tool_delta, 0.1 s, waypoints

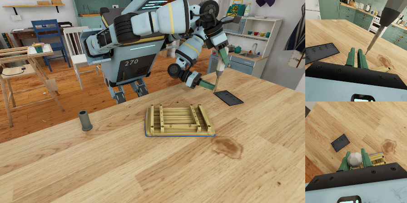R 304 225 666, 50 86 -4, -9 0 -100, 30. L 292 379 709, 86 22 -47, -46 -7 -88, 10. Base. Camera 506, -1 55 84, 100 1 0

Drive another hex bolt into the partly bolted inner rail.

R478502498500500500470 L511454536510478490499 B500500500
